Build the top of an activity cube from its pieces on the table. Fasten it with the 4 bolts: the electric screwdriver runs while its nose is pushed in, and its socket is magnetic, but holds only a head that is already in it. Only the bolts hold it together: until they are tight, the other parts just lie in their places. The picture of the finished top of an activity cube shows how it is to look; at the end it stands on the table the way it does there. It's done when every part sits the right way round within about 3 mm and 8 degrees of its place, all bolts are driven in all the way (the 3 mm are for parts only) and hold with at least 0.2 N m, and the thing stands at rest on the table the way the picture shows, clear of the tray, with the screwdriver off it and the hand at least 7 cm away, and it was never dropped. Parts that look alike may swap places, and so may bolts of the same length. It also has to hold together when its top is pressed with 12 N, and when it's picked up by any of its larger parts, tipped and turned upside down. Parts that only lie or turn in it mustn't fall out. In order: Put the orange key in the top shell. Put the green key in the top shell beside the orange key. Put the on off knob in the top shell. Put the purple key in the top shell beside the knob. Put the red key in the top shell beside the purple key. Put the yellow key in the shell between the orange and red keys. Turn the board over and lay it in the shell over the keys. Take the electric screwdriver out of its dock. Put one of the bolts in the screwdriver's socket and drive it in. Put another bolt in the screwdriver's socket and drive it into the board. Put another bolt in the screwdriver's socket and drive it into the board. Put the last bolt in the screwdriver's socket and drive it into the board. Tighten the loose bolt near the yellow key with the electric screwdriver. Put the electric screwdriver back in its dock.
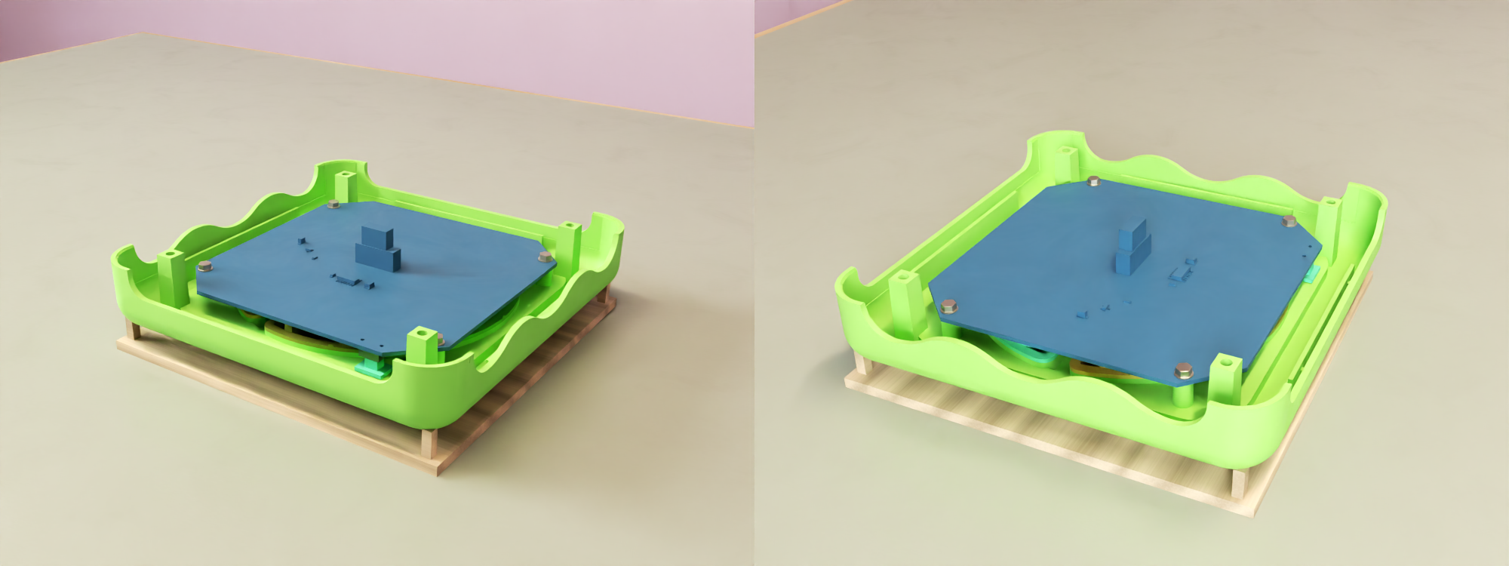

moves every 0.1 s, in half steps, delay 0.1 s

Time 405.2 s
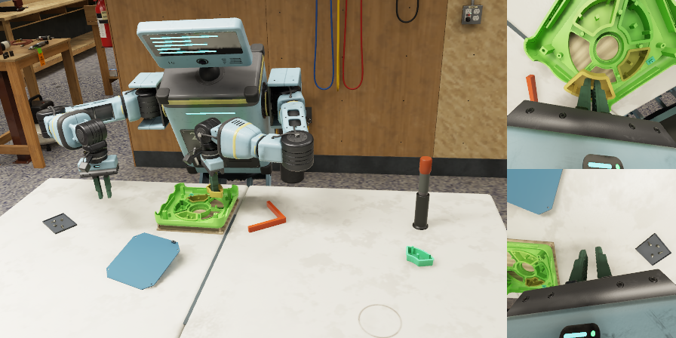C526 R374684598500600500400500491016e322638655 L457698626500600501463499593005e523649586

L497540519
L499532504
L500518500e504504501
L500508500
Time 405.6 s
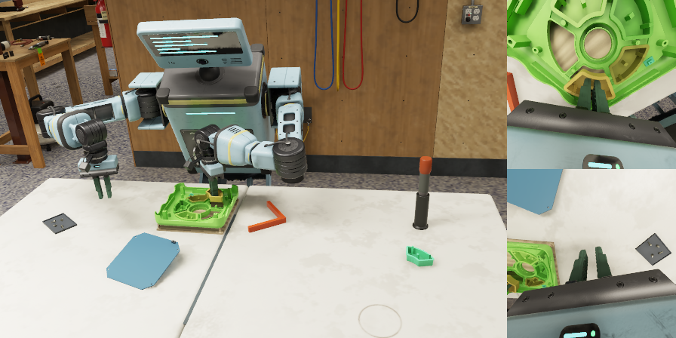C526 R374684598500600499400500491016e322638655 L456706631500600501461499592005e520655587

hold
hold
hold
hold
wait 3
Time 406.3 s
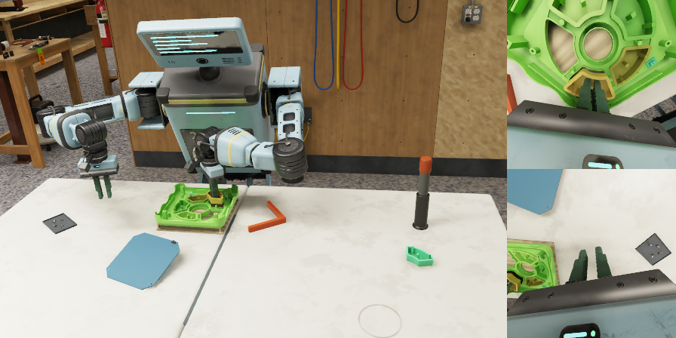C526 R374684598500600499400500491016e322638656 L456707631499600501461499592005e520655587

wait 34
L502500500500498502500
L502502500
L502506500
L502508500
L502510500
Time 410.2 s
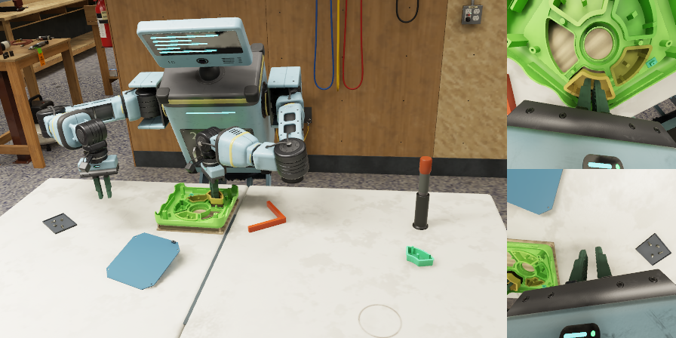C526 R374684598500600499400500491016e322638656 L456708631499600501460499592005e521655587

L500510502
L500510502
L500510500
L500510498
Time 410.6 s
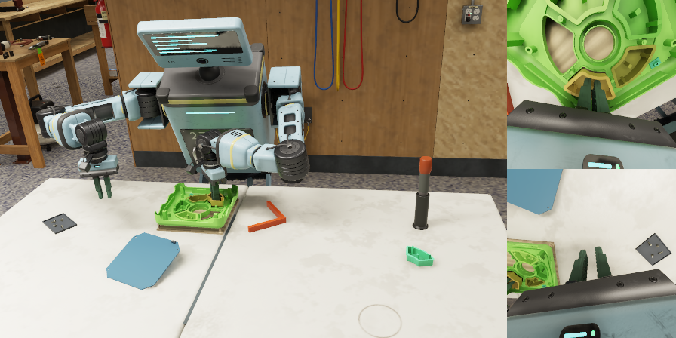C526 R374684598500600499400500491016e322638656 L456710631499600501460499592005e521656587

L500510498
L500510500
L500510500
L500510500
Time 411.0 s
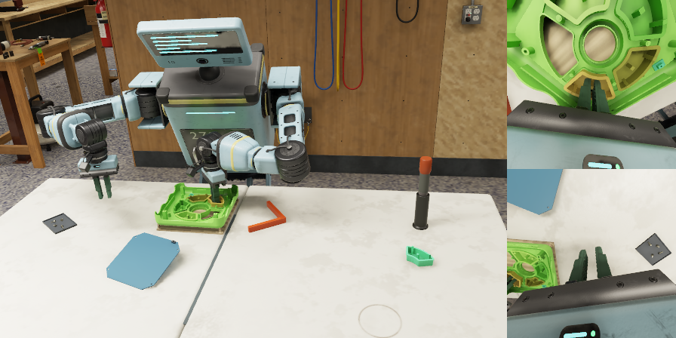C526 R374684598500600499400500491016e322638656 L456712631499600501460499592005e521658588

L500510500
L500508500
L500508500
L500506500
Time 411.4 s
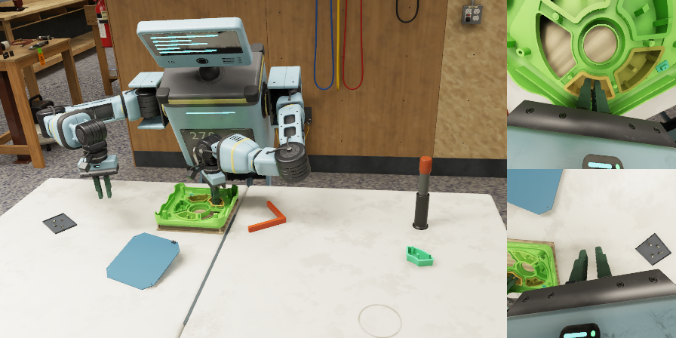C526 R374684598500600499400500491016e322638656 L456714631499600501460499592005e521659588

hold
hold
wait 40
L500500500500500500515
L500500500500500500511
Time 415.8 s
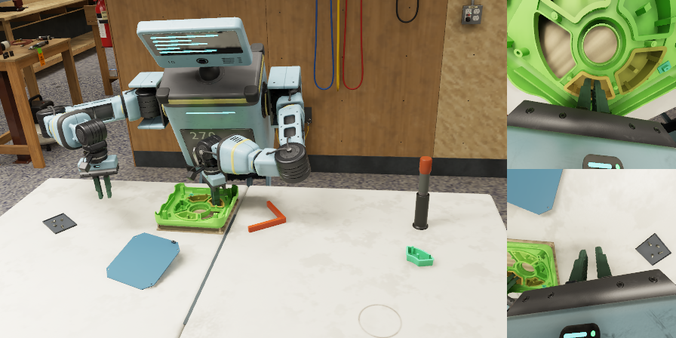C526 R374684598500600499400500491016e322638656 L456715631499600501460499592005e522659588

hold
hold
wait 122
L500496500
L498484500
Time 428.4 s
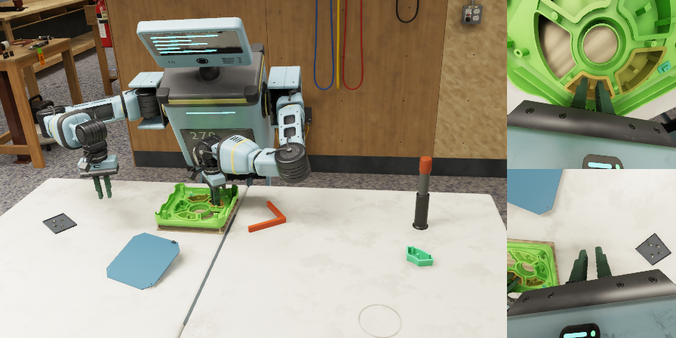C526 R374684598500600499400500491016e322638656 L456715631499600501460499592016e522659588

L500468498
L505452491
L517444481
L532444462500498500500
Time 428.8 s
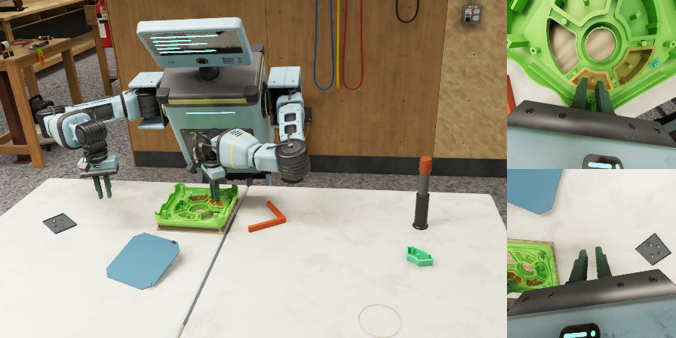C526 R374684598501600499400500491016e322638656 L457707630499600501460499592016e522656587

L548450446
L562460433500496500500e598458503
L570468428500496500500
L570476428500496500500
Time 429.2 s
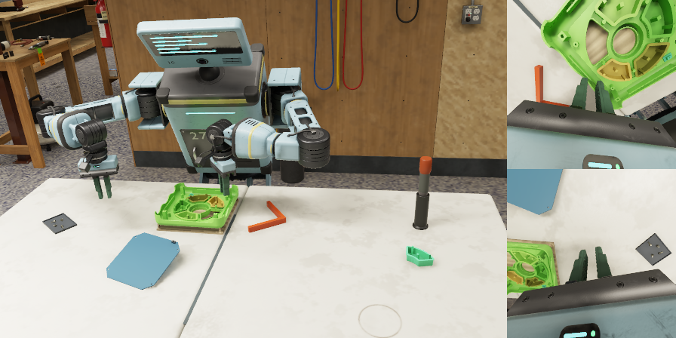C526 R374684598501600499400500491016e322638656 L468697617498600501458499591016e537647586

L570484432500496498500
L572488432500496498500
L576492431500496500500
L580494431500496500500
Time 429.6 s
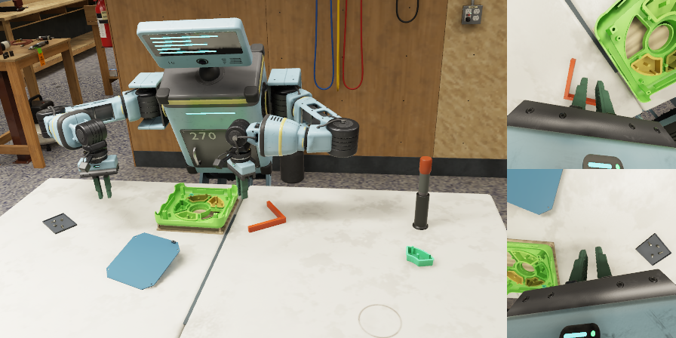C526 R374684598501600499400500491016e322638656 L484693603498600501455498589016e559643593

L582494432500496498504e577484549
L581490435498496498500
R500500500 L579490439498494498500
L582494442500494498497
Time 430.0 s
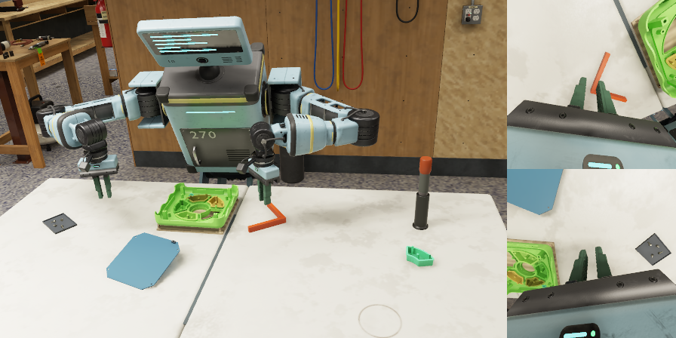C526 R374684598501600499400500491016e322638656 L501692588498600500453499588020e576640603

L584494442500496500500
L584496444500496500500
L585498446
L587498448500496498500
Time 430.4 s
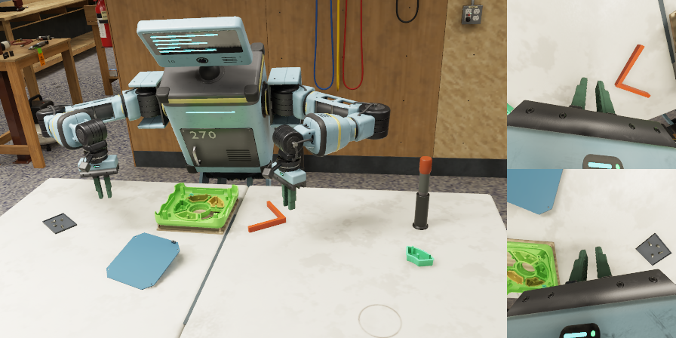C526 R374684598501600499400500491016e322638656 L519691576498600501450498586017e586639613

L587500450500494498500
L589502451e523492529
L590504453498496500500
L592500455498496500500
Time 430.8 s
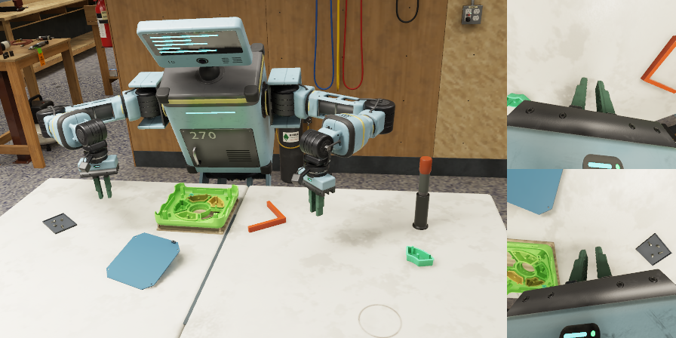C526 R374684598501600500400500491016e322638656 L539691565499600501447498585017e592638620

L594500455500496498500
L594502457500496498500
L594504457500494498500
L593506461
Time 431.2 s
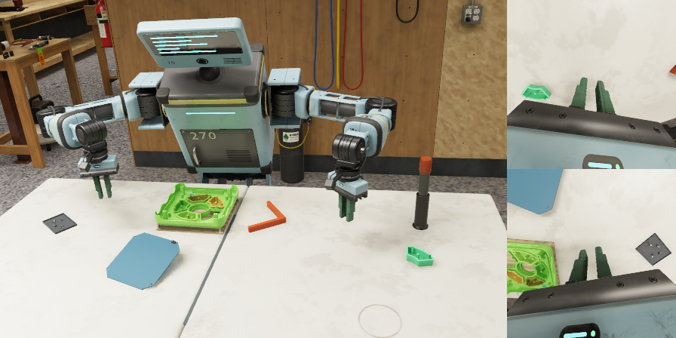C526 R374684598501600499400500491016e322638656 L559691556499600501444499583017e594638624

L591510463498496500500e500496500
L594514465498496500500
L594516465500496498500
L592522467500496498500
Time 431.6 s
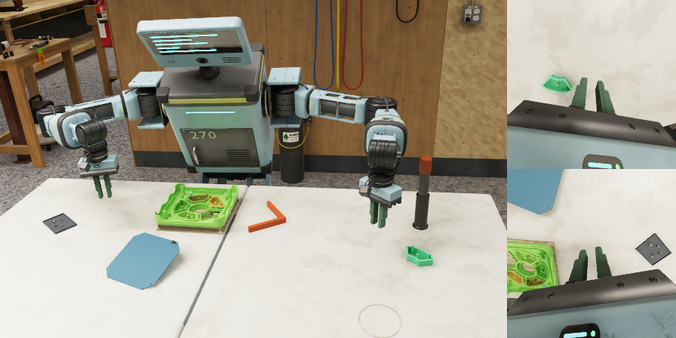C526 R374683598500600499400500491016e322638656 L579693548499600501442499581017e594638624

L588528470498496498500
L585538474498496498500
L574546482500496498500
L551550490
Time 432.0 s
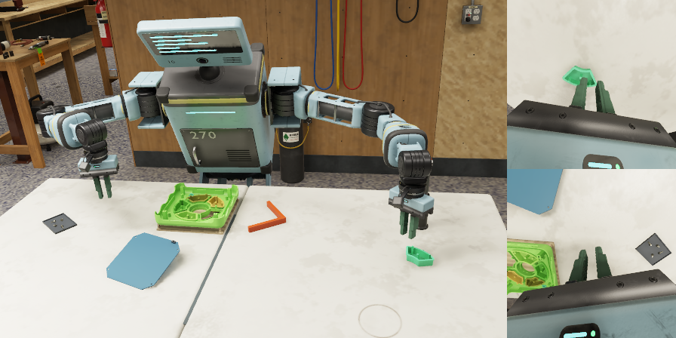C526 R374684598500600499400500491016e322638656 L598700542499600500439499580017e591641619

L529548493
L512538496
L502526498
Le500496498
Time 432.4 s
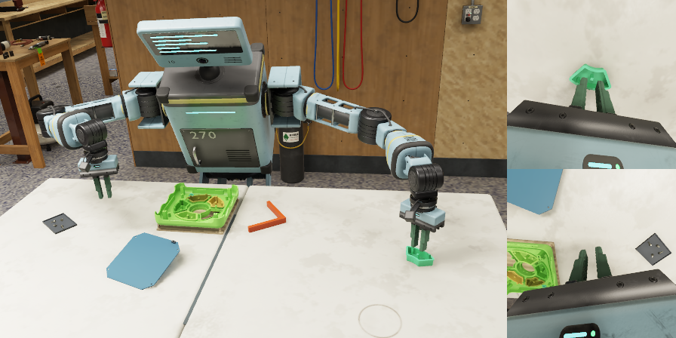C526 R374684598500600499400500491016e322638656 L604709541499600500439499579017e588644615

hold
hold
hold
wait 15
L500510500
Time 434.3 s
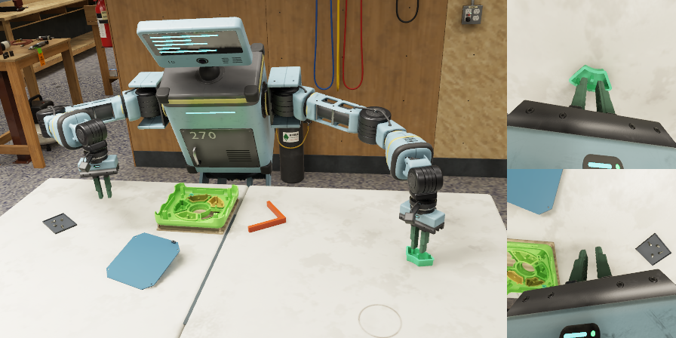C526 R374684598500600499400500491016e322638656 L604710541500600500439500579017e588644615

L500524502
L501534504498500500500
L500534502
L500524502
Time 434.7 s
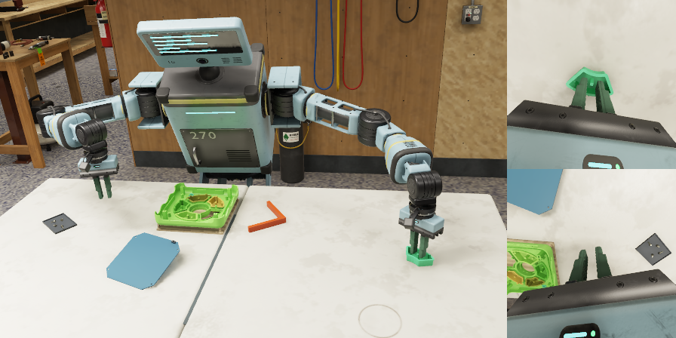C526 R374684598500600499400500491016e322638656 L604715541500600500439500579017e587646615

L500512500
hold
hold
L500500500500500500483
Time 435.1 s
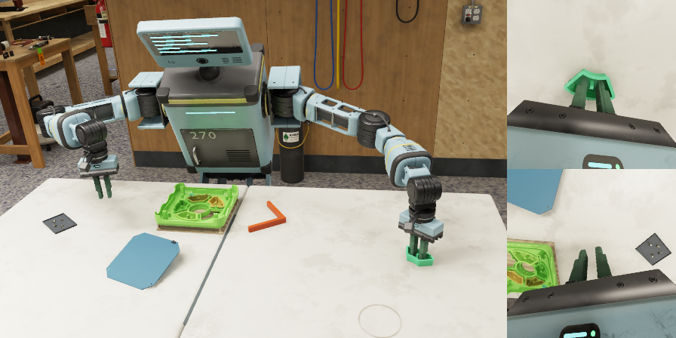C526 R374684598500600499400500491016e322638656 L604718541500600499439500579017e587647615

hold
hold
hold
hold
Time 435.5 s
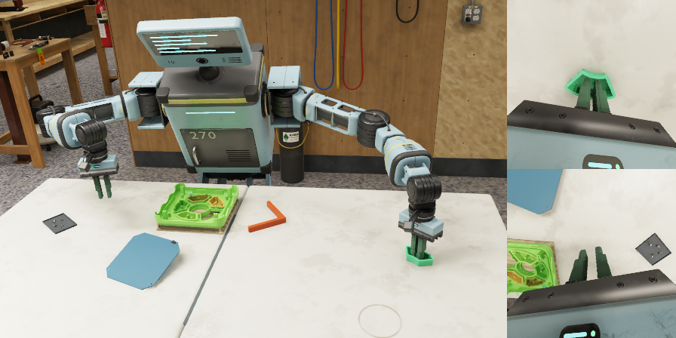C526 R374684598501600499400500491016e322638656 L604717541500600499439501579006e587647615

L502504502502500500500
hold
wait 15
L500506502
hold
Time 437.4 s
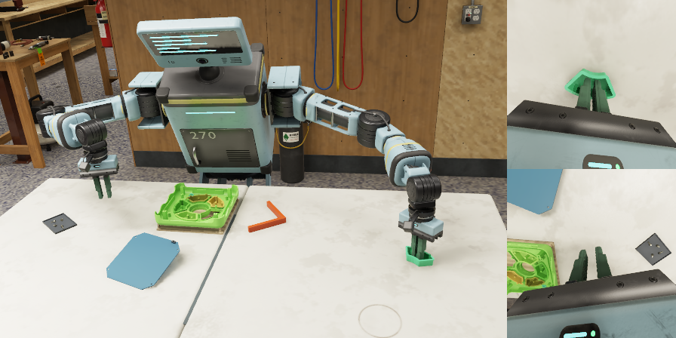C526 R374684598501600499400500491016e322638656 L604717541500600499439501579006e587647615

hold
hold
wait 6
L502494502
L502478502
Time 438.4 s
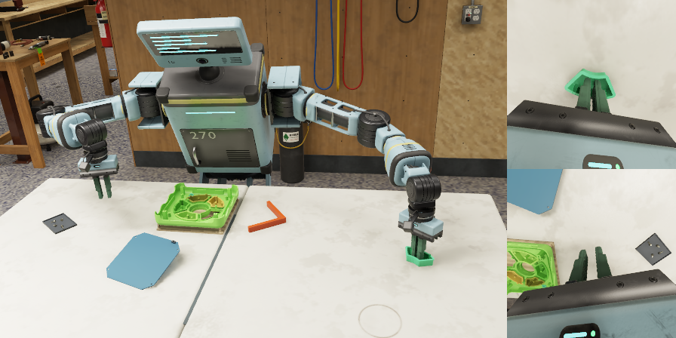C526 R374684598501600499400500491016e322638656 L604717541500600499439501579006e587647615

L497456505
L489440508500504500500
L470436517500510500500
L447442525500516500500
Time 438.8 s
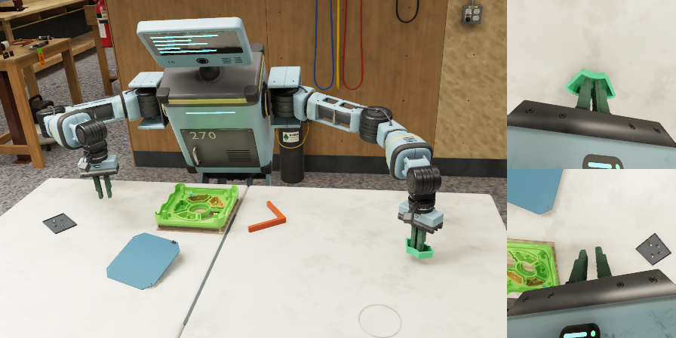C526 R374684598500600499400500491016e322638656 L603709542500600500440500580006e590644618

L428450532500520502500
L419460535500522502500
L415470538500524502500
L416476542502526502500e514486524
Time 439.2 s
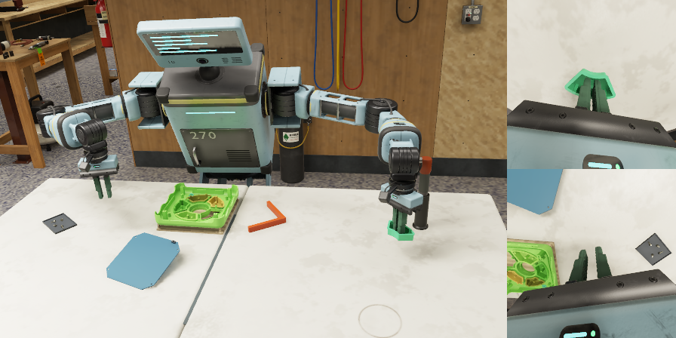C526 R374684598501600499400500491016e322638656 L592699547500600499450501586006e595640626

L414480544502526502500
L410482545500526502500
L408486543500526502500
L409488541500526500500
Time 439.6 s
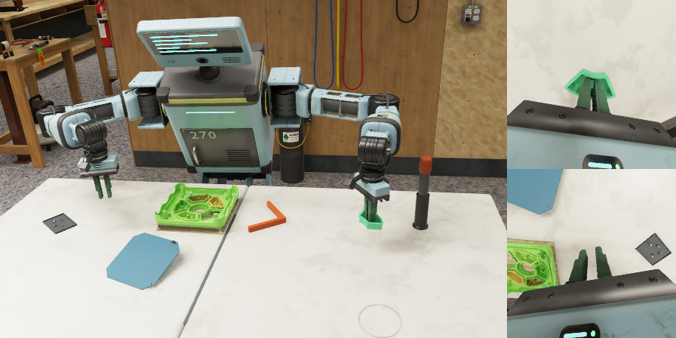C526 R374684598500600499400500491016e322638656 L571693558499600499469501595006e598638630

L409490541500526500500
L407488539500526502500
L407488539502526502500e488496478
L408490543502526502500
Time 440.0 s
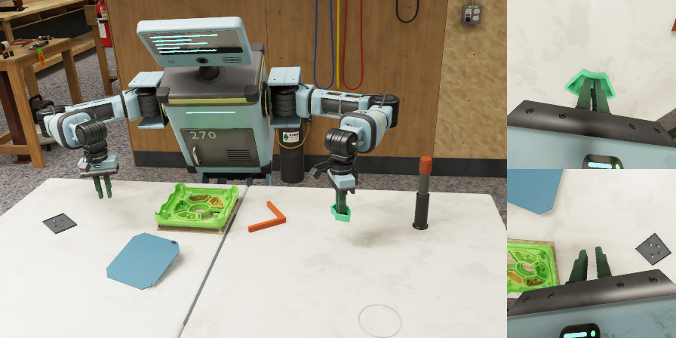C526 R374684598500600500400500491016e322638656 L551690566499600498488501599006e597638629

L410492543500526502500
L410494543500526500500
L409494541500526500500
L409492541500526502500e466496453
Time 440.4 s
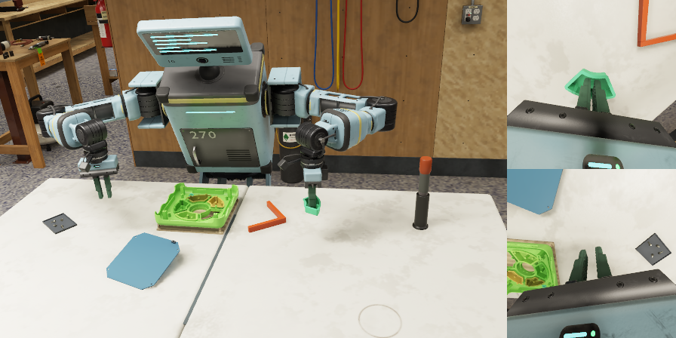C526 R374684598500600499400500491016e322638656 L531688575499600499508501600006e593638622

L411494540500526502500
L412496542500526500500
L412498542500526500500
L412502542500526502500
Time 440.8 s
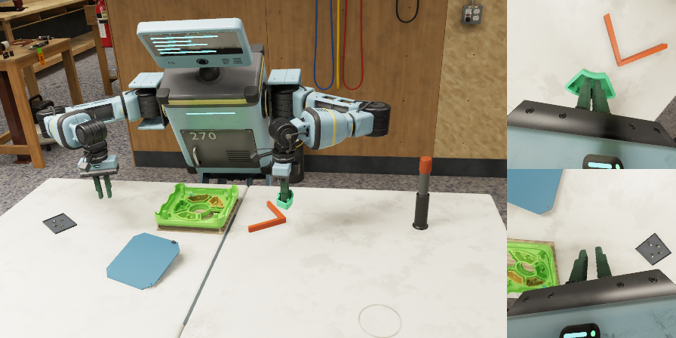C526 R374683598500600499400500491016e322638655 L512687584499600499527501596006e585638611

L412504542500526502500
L412504542500526500500e426500445
L412504544500526500500
L410502545498526502500
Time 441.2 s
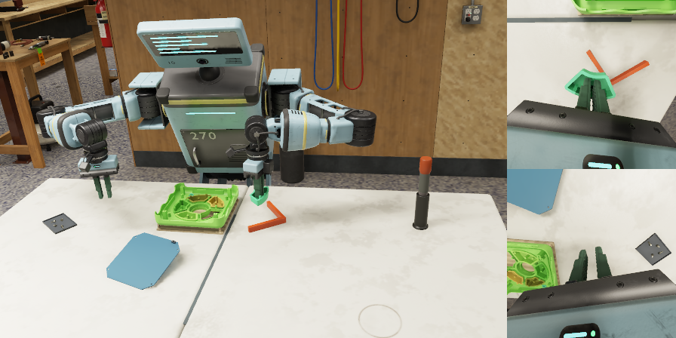C526 R374683598500600500400500491016e322638656 L493688594498600499545501589006e570639599

L410506545500526502500
L410508545500526500500e400504459
L412516542500524500500
L413520540498524502500
